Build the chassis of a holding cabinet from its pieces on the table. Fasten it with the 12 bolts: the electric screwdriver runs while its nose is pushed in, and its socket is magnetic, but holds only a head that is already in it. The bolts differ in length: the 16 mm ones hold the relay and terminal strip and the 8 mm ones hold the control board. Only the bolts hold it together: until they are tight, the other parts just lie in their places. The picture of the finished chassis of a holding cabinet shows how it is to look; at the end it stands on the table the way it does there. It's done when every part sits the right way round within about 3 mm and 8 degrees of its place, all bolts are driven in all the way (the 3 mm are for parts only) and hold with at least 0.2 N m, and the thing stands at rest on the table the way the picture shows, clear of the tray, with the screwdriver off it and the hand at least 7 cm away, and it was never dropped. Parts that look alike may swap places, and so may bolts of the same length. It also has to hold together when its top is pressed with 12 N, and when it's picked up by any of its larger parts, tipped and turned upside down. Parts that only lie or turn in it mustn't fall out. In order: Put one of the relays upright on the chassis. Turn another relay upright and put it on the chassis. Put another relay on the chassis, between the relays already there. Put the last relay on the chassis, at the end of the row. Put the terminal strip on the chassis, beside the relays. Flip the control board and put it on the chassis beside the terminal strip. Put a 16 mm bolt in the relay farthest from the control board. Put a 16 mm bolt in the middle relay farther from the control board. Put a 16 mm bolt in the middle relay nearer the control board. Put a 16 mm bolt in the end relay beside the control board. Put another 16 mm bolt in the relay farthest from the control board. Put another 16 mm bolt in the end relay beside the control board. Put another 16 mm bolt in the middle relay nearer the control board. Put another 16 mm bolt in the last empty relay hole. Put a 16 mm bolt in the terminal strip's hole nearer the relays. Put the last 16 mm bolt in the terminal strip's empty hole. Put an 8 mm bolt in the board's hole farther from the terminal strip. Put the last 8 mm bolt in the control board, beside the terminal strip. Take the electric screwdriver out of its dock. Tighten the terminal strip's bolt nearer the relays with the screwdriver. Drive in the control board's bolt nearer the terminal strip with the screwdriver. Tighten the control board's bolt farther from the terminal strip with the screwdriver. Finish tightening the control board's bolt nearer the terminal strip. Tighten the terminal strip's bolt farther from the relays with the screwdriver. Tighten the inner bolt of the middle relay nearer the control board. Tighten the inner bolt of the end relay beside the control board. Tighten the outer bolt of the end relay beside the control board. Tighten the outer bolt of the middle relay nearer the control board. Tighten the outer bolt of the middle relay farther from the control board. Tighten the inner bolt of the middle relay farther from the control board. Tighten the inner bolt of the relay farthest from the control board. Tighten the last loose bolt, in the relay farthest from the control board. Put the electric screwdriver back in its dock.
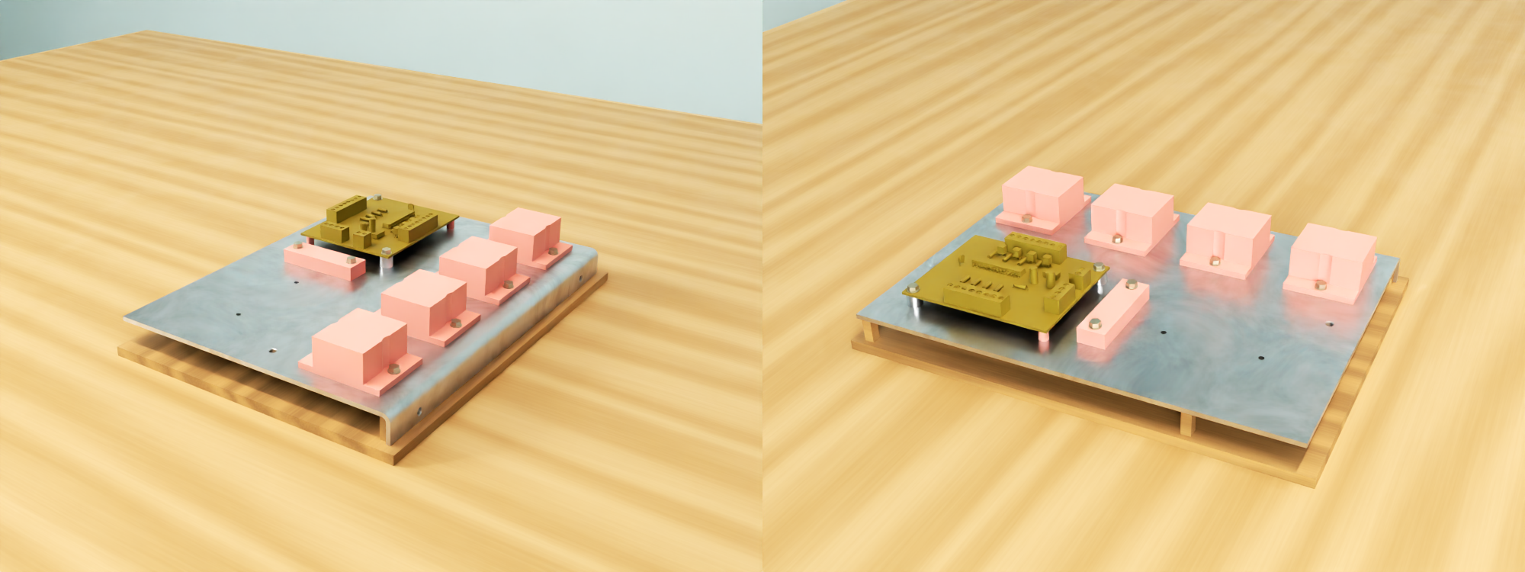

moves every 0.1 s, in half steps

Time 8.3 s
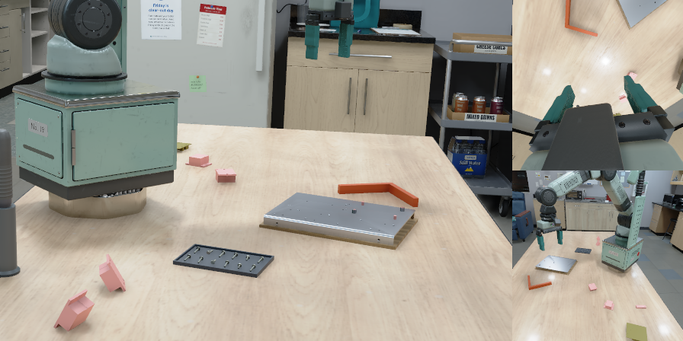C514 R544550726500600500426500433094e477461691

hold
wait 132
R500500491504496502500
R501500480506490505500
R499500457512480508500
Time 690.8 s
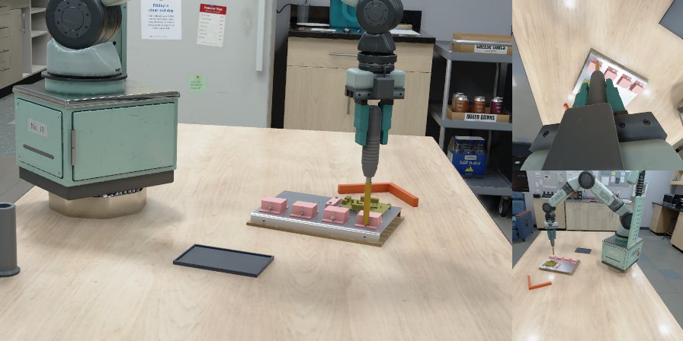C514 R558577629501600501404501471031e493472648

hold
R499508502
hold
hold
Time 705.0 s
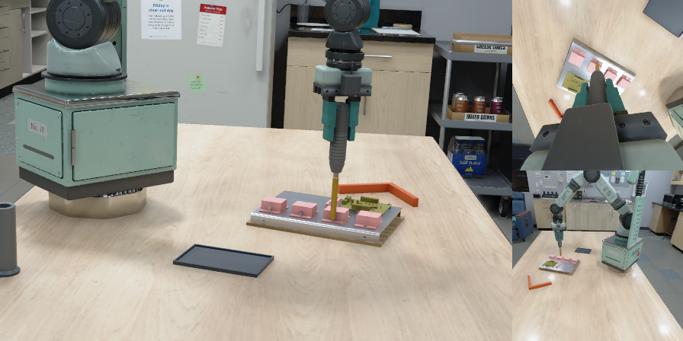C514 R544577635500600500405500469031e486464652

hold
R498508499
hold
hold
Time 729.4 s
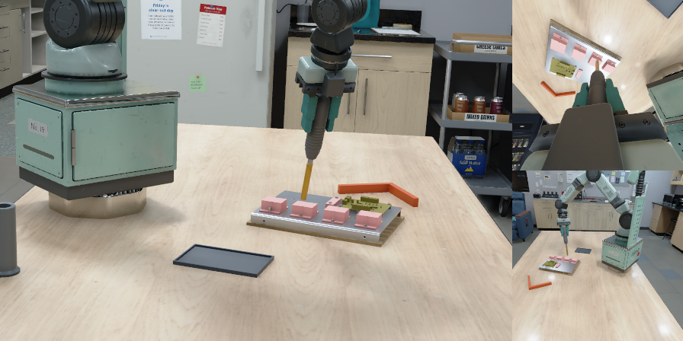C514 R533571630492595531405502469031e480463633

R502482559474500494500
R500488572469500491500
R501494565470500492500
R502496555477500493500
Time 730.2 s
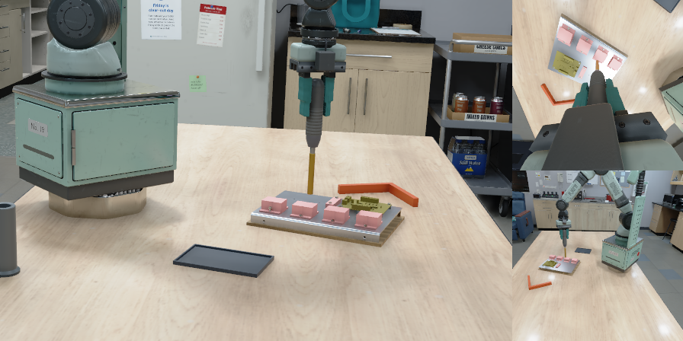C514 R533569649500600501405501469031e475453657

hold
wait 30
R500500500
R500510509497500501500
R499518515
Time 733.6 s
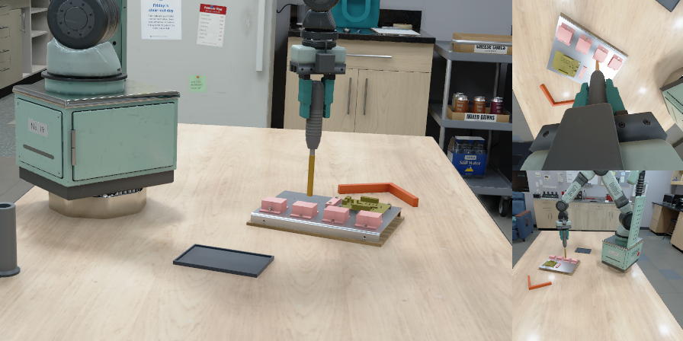C514 R533571651500600500405500469031e475454658

R499520511
R499516502
R499512497
R498510495
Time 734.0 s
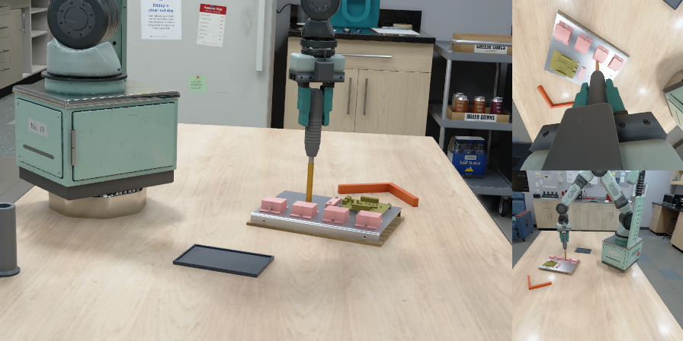C514 R533574651500600500405500469031e478456658

R499508497
R500506500
R502502496
hold
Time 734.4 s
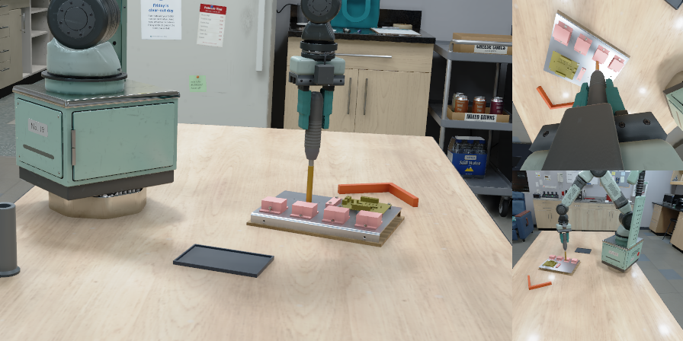C514 R533575651500600501405500469031e479456658

hold
R501500503497500501500
hold
hold
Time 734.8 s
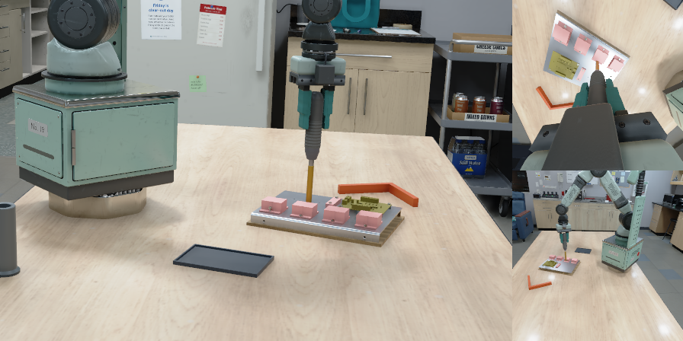C514 R533575651499600500405499469031e479456658

hold
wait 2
R500504500
R500506500
R500508500
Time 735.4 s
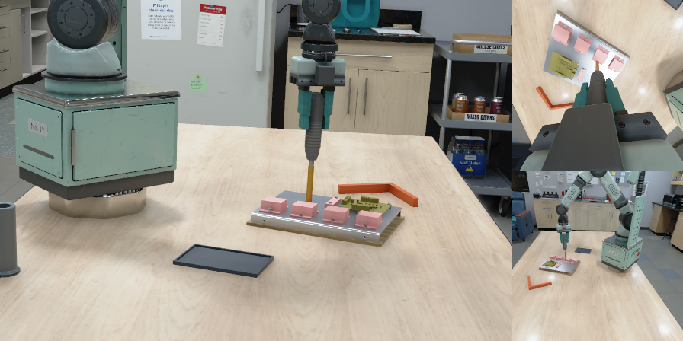C514 R533576651499600500405499469031e479457658

hold
hold
R498506499
hold
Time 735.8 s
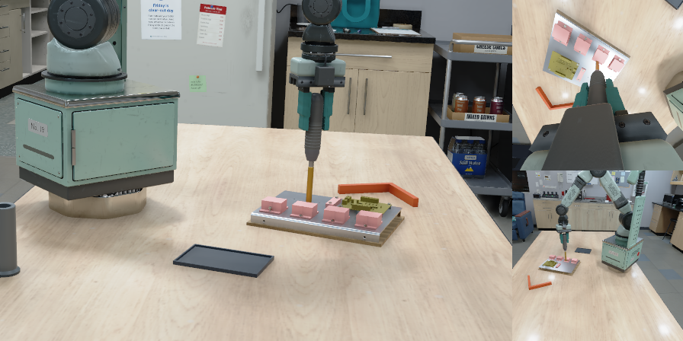C514 R533576651499600500405499469031e479457658

R500506500
hold
R500506500
hold
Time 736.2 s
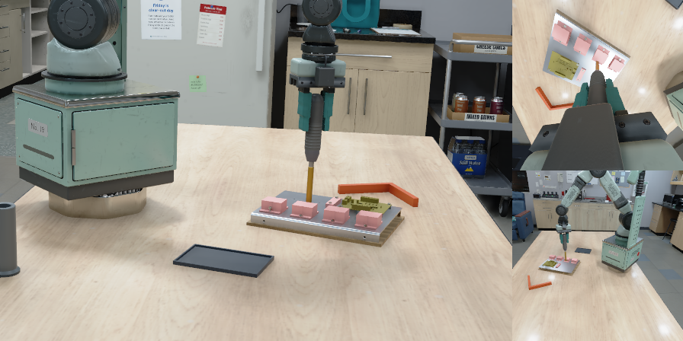C514 R533576651499600500405499469031e479457658

hold
hold
hold
Re502502510
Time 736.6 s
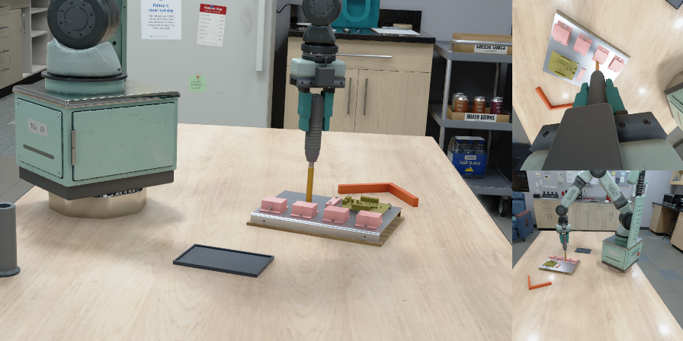C514 R533576651499600500405499469031e480457658

hold
R498506499
hold
hold
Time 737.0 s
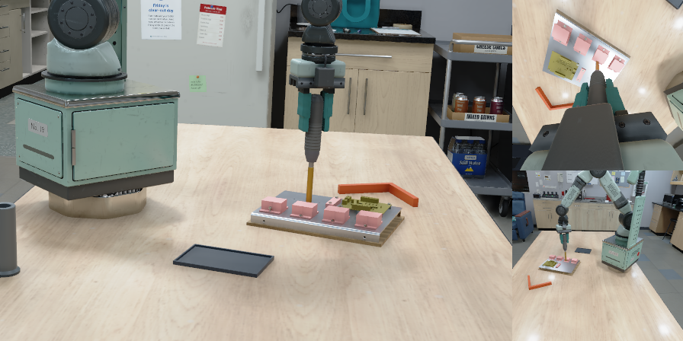C514 R533577651499600500405499469031e480457659

R500506500
hold
hold
hold
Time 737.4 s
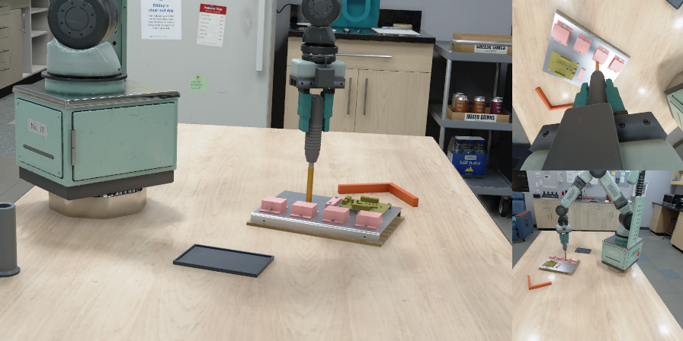C514 R533577651499600500405499469031e480457659

hold
hold
hold
R499506497
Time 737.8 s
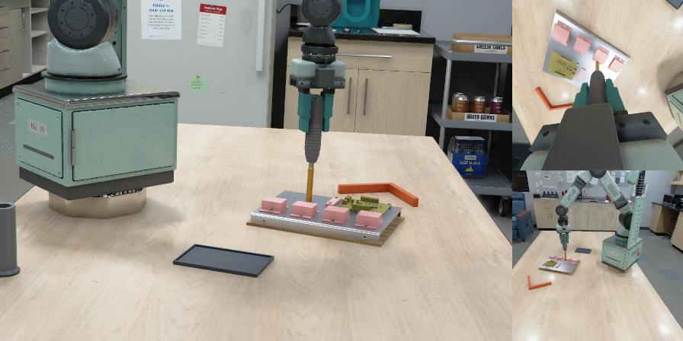C514 R533577651499600500405499469031e480457659

hold
R498506499
R500506500
hold
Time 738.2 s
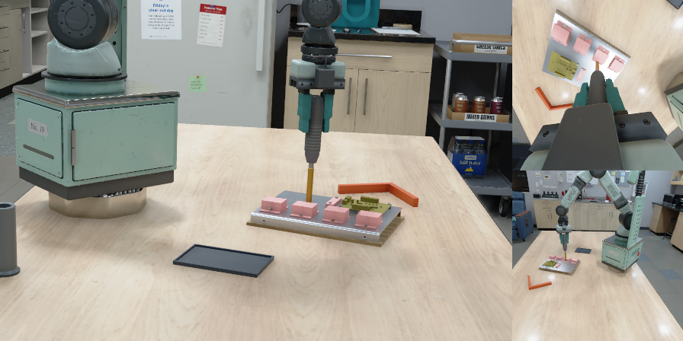C514 R533577651499600500405499469031e480457659

hold
R498506499
hold
hold
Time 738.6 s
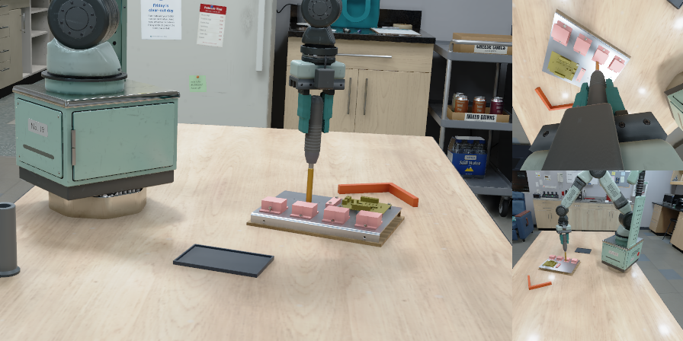C514 R533577651499600500405499469031e480457659

hold
hold
hold
R500506500
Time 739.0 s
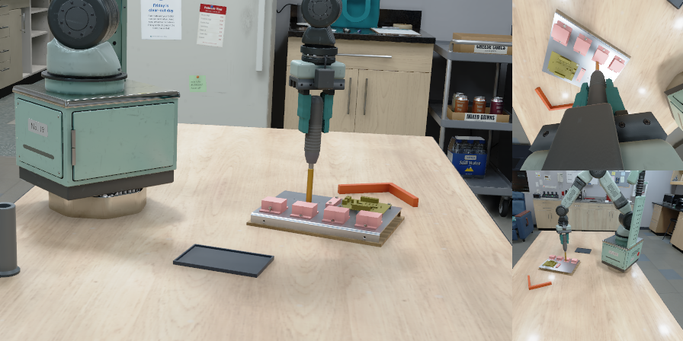C514 R533577651499600500405499469031e480457659

hold
R501506498
hold
R498506499
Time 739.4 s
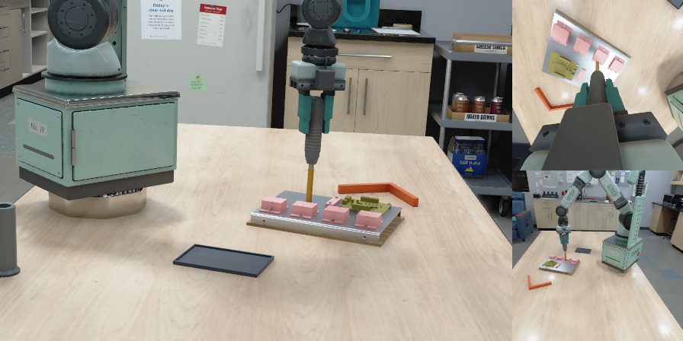C514 R533578651499600500405499469031e480458659

R498506499
hold
hold
R500506500
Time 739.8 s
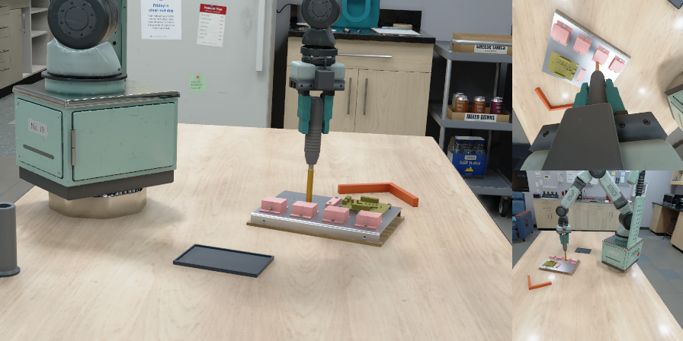C514 R533578651499600500405499469031e480458659

hold
hold
hold
R498506499
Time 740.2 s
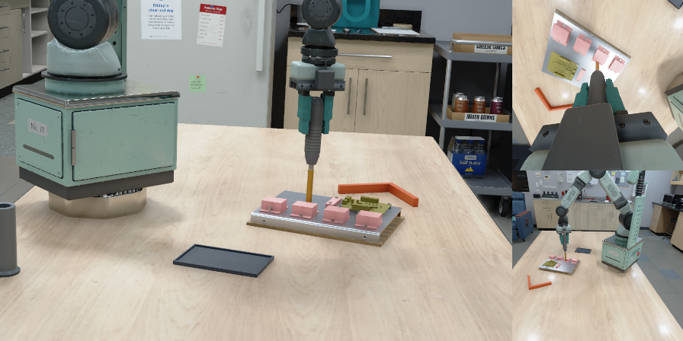C514 R533578651499600500405499469031e480458659

hold
R501506498
hold
R500506500
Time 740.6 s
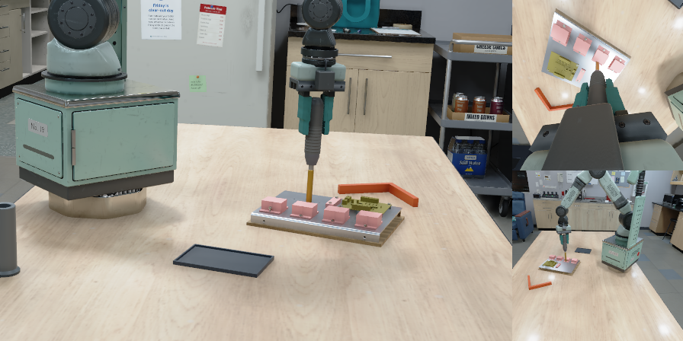C514 R533578651499600500405499469031e481458659

R498506499
hold
hold
R500506500
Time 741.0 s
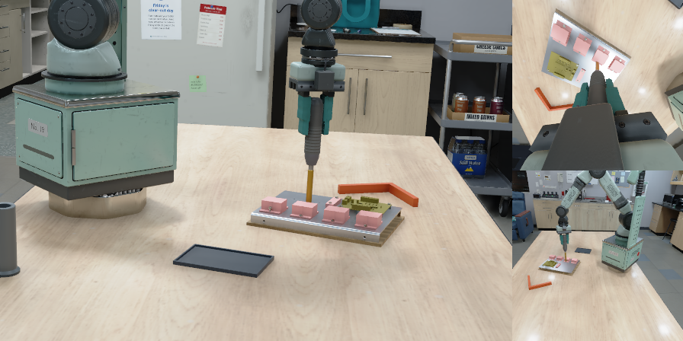C514 R533578651499600500405499469031e481458659

hold
hold
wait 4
R500492500
R500464500
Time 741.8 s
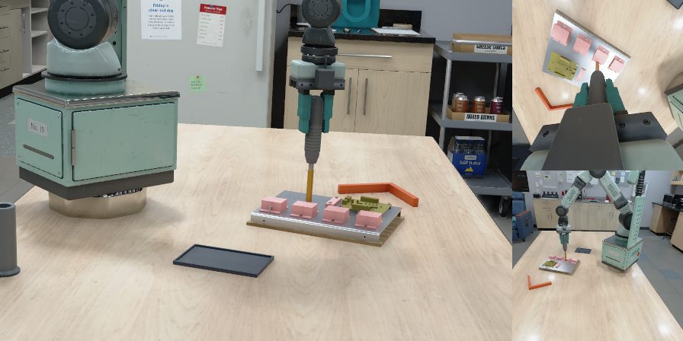C514 R533576651499600500405499469031e480457659

R501456498
R501474498
hold
hold
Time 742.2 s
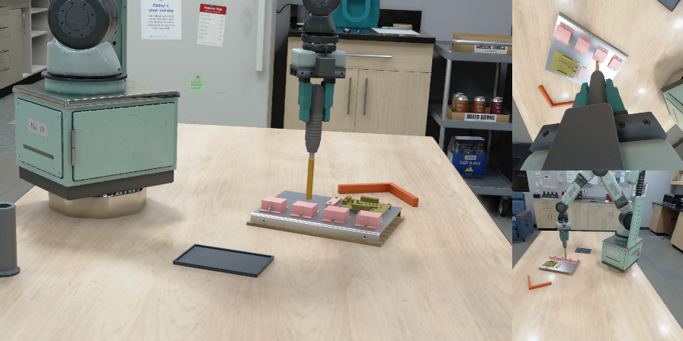C514 R533572651499600500405499469031e477455659

hold
hold
hold
hold
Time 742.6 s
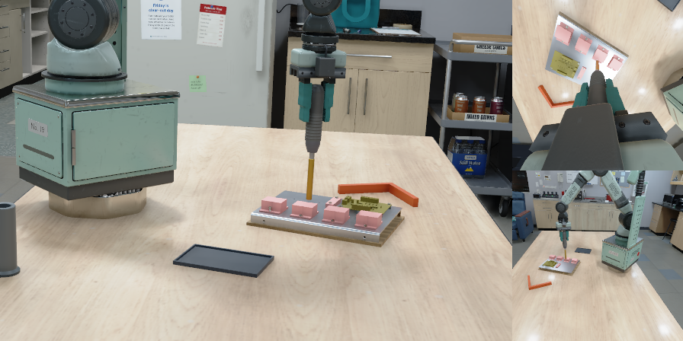C514 R533572651499600500405499469031e477455659

hold
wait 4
R499498502
R495492502
R487488503
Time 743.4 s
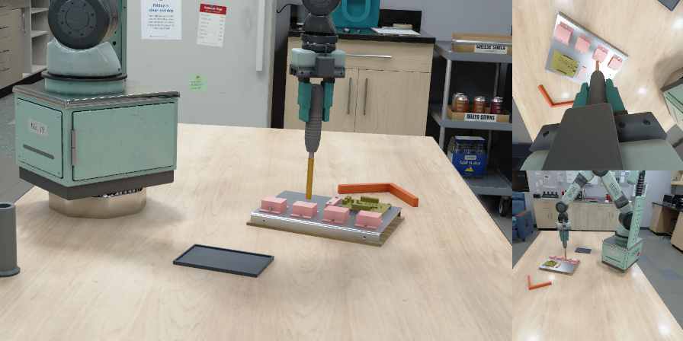C514 R533571651499600500405499469031e476454660

R472486511
R455488518
R445492515501498498500
R446496513
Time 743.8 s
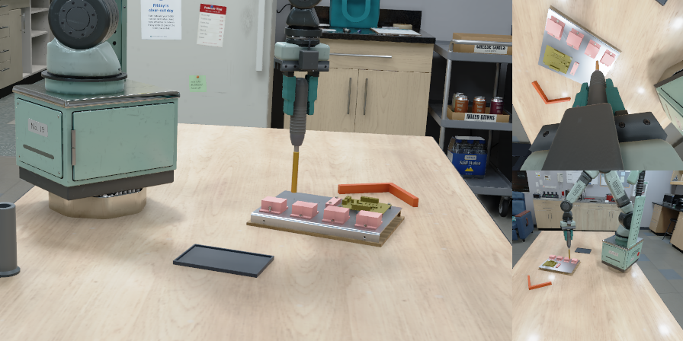C514 R524569654500600500405500469031e470450661

R461498512
R478498509
R488498505
hold
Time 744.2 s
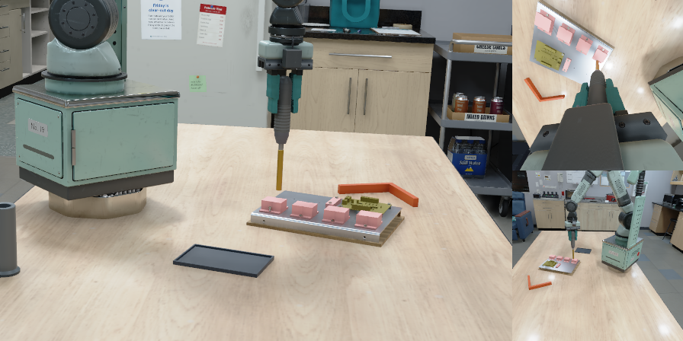C514 R518569656500600500405500468031e466448662

hold
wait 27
R502500501
R502510501503500499500
R502518505
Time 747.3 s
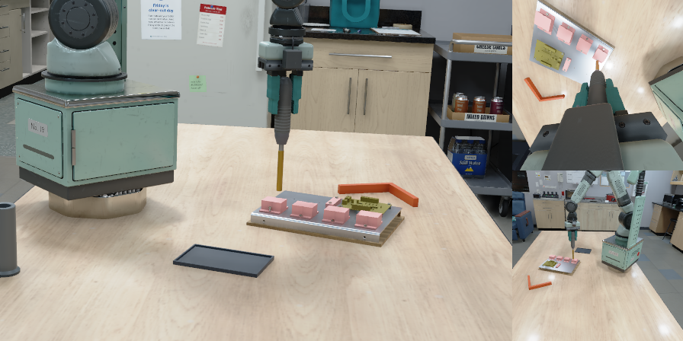C514 R518570656500600501405501468031e467448661

R500518504
R500516500
R499512497
R497510496
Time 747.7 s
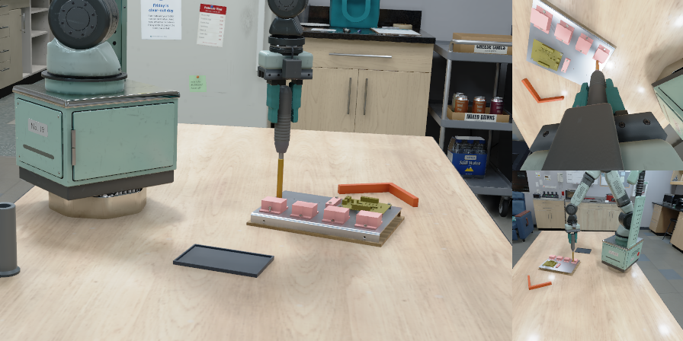C514 R518574656501600501405501468031e470450661

R499508497
R500504500
R497502501
R496500500
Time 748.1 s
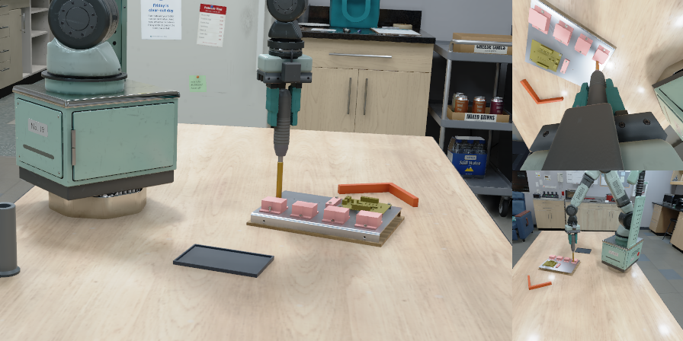C514 R518576656501600501405501468031e470450661

hold
R503498499
hold
hold
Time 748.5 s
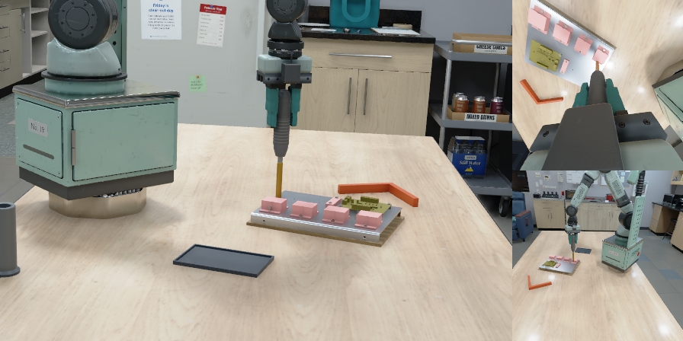C514 R518576656500600502405501468031e471451661

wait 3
R500502500
R500506500
R500510500
hold
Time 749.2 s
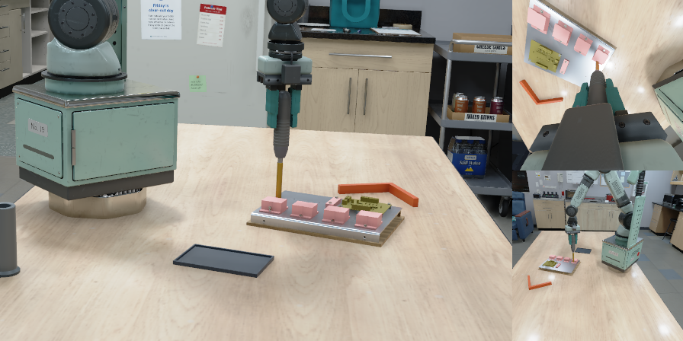C514 R518576656500600502405501468031e471451661

hold
hold
R500506500
hold
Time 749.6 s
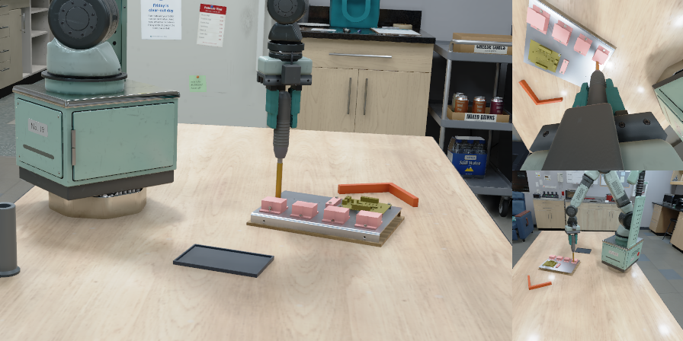C514 R518577656500600502405501468031e471451661

hold
hold
hold
R500506500
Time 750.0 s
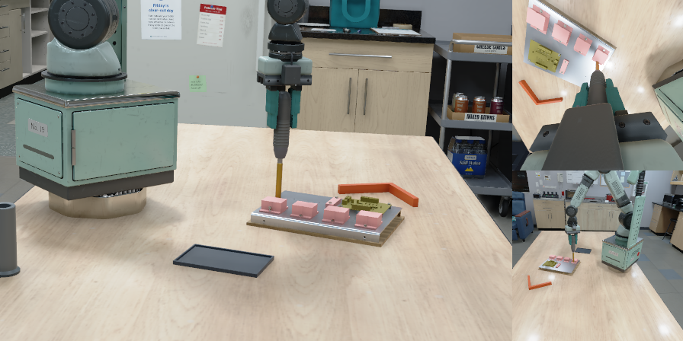C514 R518577656500600502405501468031e471451661

hold
hold
hold
R500506500
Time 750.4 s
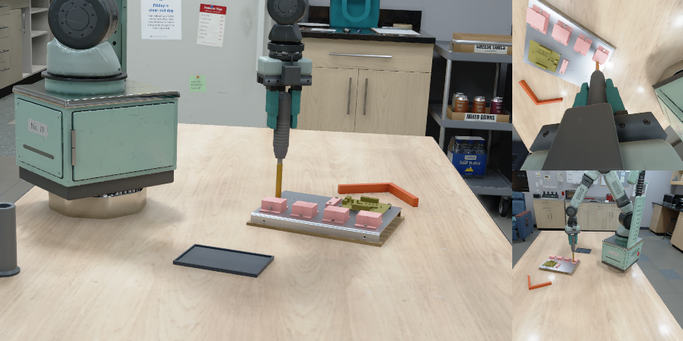C514 R518577656500600502405501468031e471451661

hold
hold
R500506500
hold
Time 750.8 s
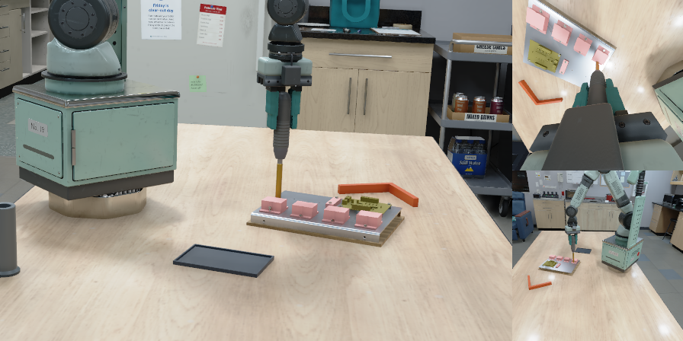C514 R518577656500600502405501468031e472451661

hold
hold
R500506500
hold
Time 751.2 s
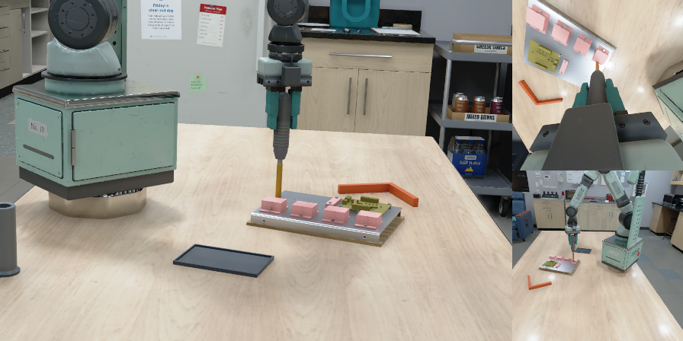C514 R518577656500600502405501468031e472451660

hold
R500506500
hold
hold
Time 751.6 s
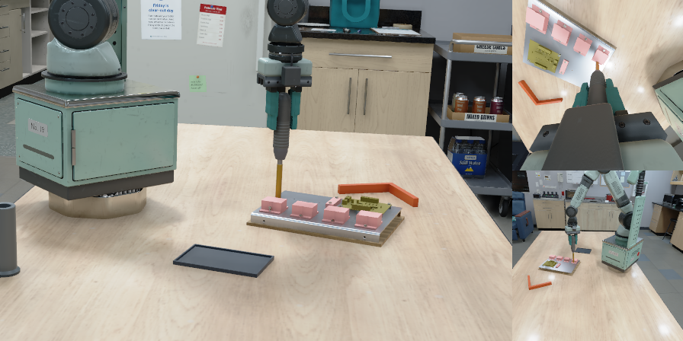C514 R518577656500600502405501468031e472451660

R500506500
hold
hold
R500506500
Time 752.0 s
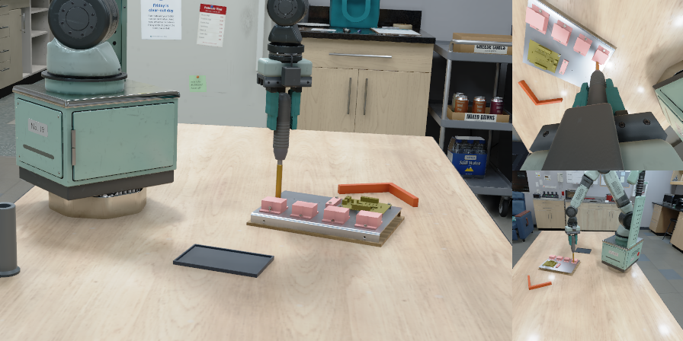C514 R518577656500600502405501468031e472451660

hold
R500506500
hold
R500506500
